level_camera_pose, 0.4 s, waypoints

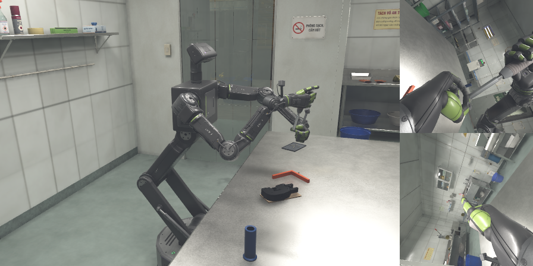R 516 294 1611, 54 -26 80, 84 23 -49, 0, tips 65 95 80, 22 54 84, 5 52 82, -12 49 80, -30 55 81. L 459 502 1608, -81 -19 -55, -52 -18 84, 0, tips 18 -43 106, 20 -51 107, 6 -45 62, -10 -43 56, -22 -42 51. Base. Camera 749, -1 30 95, 100 2 0
R629574653554474580584523451000t500500500i500500500m500500500r500500500l500500500 L615626652419481445448482584000t500500500i500500500m500500500r500500500l500500500 B500500500

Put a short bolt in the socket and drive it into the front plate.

Rt499501500i500499498m500500499r500500499l500501501 L614627653419481445448482584000t502486491i502512492
